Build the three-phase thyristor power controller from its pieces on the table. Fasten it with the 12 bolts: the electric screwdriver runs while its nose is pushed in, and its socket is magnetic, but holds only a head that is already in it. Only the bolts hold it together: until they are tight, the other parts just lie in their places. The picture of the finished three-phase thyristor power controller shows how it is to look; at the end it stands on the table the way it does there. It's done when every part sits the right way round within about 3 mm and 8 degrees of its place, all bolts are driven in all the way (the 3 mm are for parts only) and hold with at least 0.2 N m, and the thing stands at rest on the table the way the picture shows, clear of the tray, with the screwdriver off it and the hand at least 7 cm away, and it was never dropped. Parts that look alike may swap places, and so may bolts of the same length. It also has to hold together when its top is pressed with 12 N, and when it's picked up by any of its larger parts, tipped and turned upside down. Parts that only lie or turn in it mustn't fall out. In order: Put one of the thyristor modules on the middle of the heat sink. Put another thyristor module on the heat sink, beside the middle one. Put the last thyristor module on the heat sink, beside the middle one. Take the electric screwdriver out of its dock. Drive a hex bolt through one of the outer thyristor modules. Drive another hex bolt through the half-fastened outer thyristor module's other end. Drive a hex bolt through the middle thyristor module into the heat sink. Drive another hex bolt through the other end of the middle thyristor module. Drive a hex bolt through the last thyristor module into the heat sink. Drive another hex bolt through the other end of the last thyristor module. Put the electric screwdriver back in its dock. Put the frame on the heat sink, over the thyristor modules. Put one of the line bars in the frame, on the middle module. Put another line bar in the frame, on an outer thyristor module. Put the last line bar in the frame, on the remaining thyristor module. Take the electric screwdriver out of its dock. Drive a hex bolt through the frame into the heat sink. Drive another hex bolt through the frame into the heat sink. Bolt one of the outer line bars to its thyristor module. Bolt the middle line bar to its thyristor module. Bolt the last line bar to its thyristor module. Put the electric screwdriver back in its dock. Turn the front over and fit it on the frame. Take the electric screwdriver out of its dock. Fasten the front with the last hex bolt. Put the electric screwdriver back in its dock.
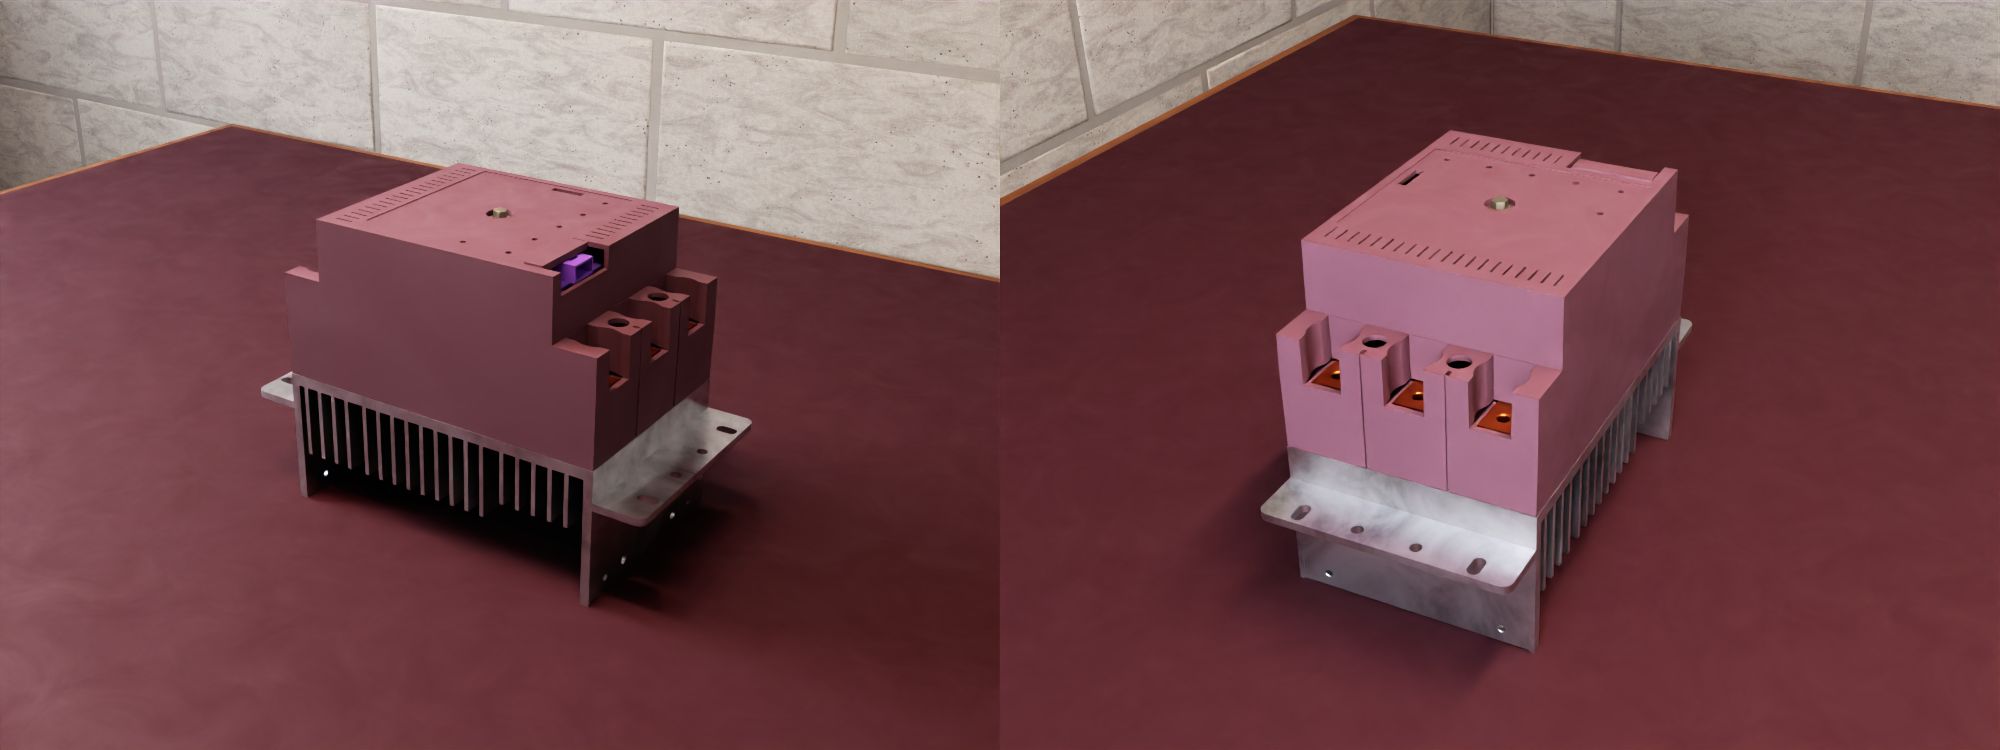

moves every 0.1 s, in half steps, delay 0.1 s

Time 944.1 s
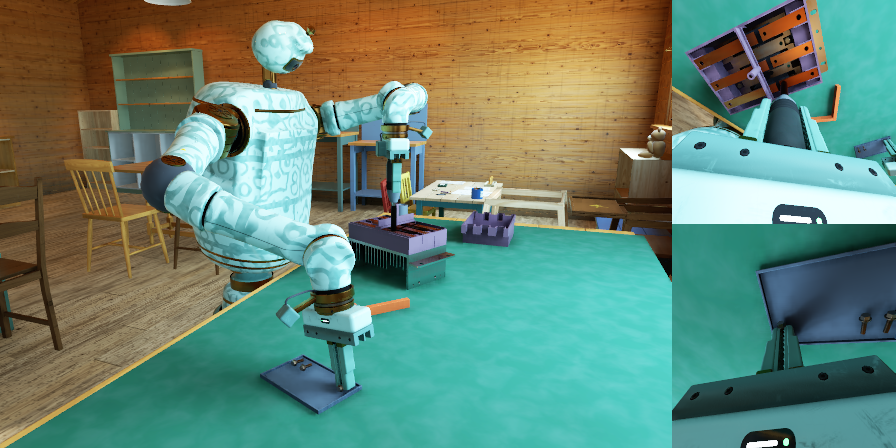C513 R500609428513599489428517567004e428529454 L535551555499600500508500400036e556494625

hold
hold
hold
R500498500
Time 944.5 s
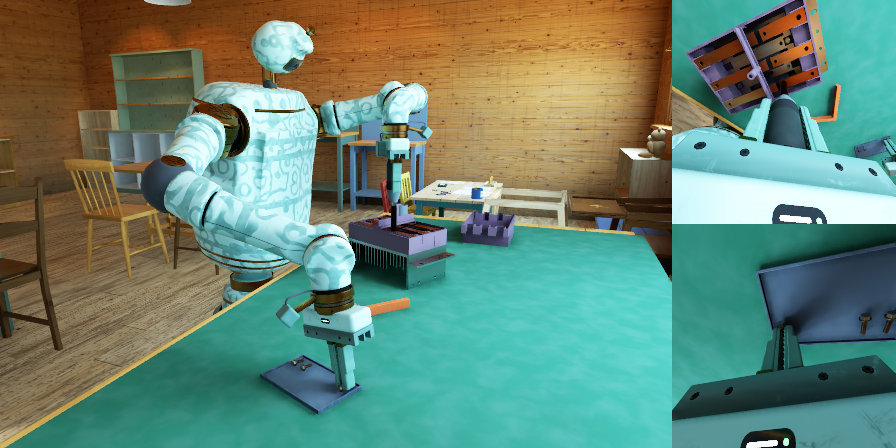C513 R500609428513599489428517567004e428529454 L535551555499600500508500400036e556494625

R499490503 L498504501
R501480506501496497500 L498494501
R506470519502484495500 L497478499
R512464538501470491500 L498468490501496502500
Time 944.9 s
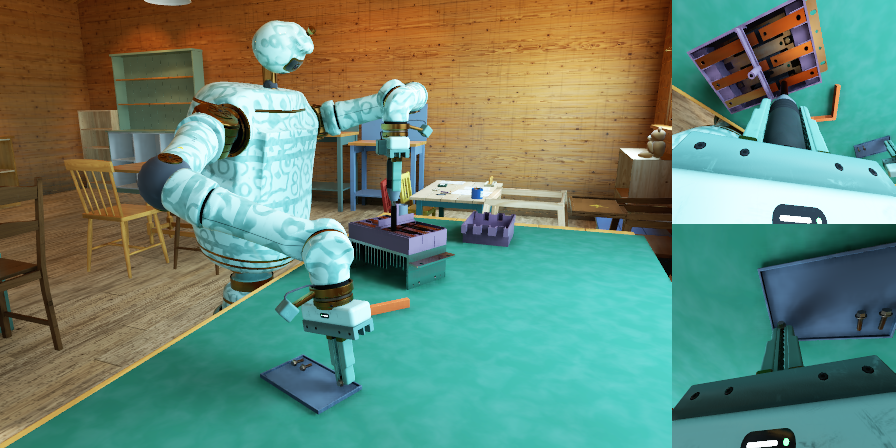C513 R500606429514598490426517565004e427528454 L535550555499600500508500400036e555493625

R518464558499456483500 L502456473500486500500
R524468572499444477500 L504458455500478500500
R529472579496438476500 L508464433498468501500
R532474580493436473500 L512472421497460499500
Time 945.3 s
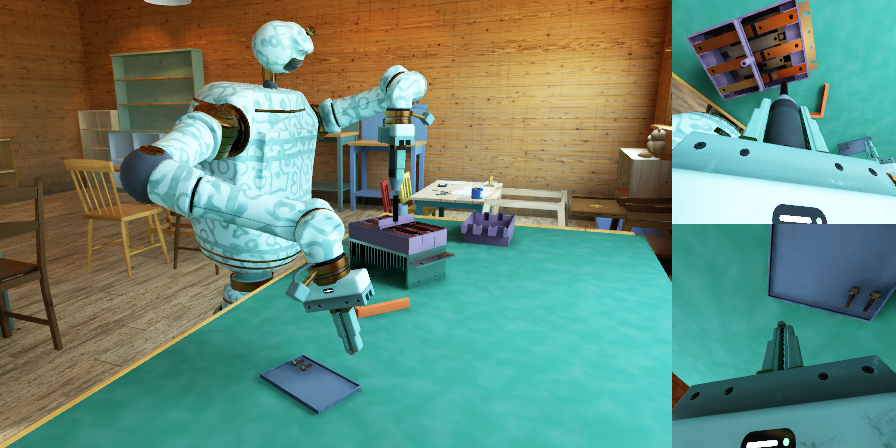C513 R505598442530595496411530535004e420525454 L536541547498600500520501402036e553488619

R530474581489436470500 L511476424499462498500
R530472581484438468500 L507480436499468498500
R531472582481438467500 L505486456497476499500
R534472584479440466500 L504490474497486499500
